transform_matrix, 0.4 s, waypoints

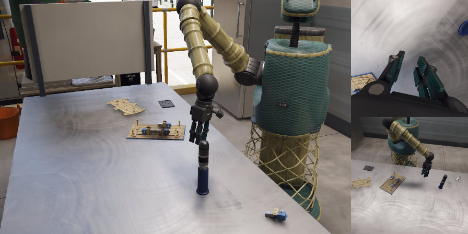R 710 -259 118, 5 -12 -99, 98 -16 7, 34. Base. Camera 1883 200 750, -83 -40 -39, -43 90 -1
matrix: 0.167 0.985 0.050 0.710 0.979 -0.160 -0.125 -0.259 -0.115 0.070 -0.991 0.118; gripper: 0.034
base: 0.000 0.000 0.000

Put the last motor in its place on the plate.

matrix: -0.226 0.929 0.294 0.756 0.965 0.254 -0.060 -0.168 -0.130 0.270 -0.954 0.118
base: 0.000 0.000 0.001
